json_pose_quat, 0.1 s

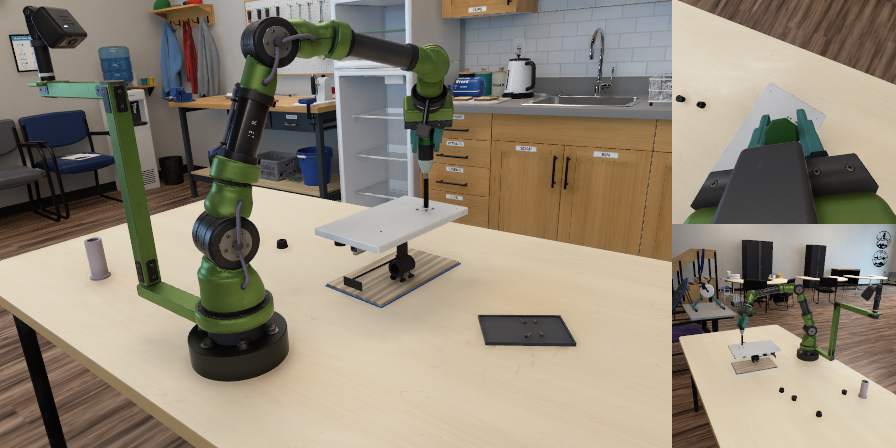R 495 -74 1047, 49 36 -79, 59 -81 0, 36. Camera -481 -666 1258, 71 63 -32, 65 -76 -6
{"arm": {"position": [0.495, -0.074, 1.047], "rotation": [0.101, -0.899, -0.294, -0.307], "gripper": 0.036}}

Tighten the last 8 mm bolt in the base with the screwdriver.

{"arm": {"position": [0.496, -0.074, 1.045], "gripper": 0.026}}
